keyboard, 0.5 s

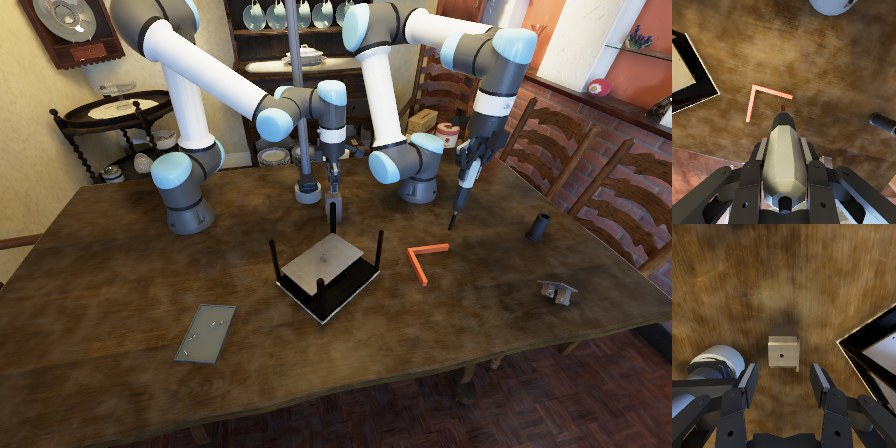R -11 532 821, 0 100 0, 15 0 -99, 58. L 336 395 658, -2 100 -3, 90 3 42, 32. Camera 1446, 0 66 76, 100 0 0

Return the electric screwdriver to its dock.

L> d33 r2 w7 q20 x10
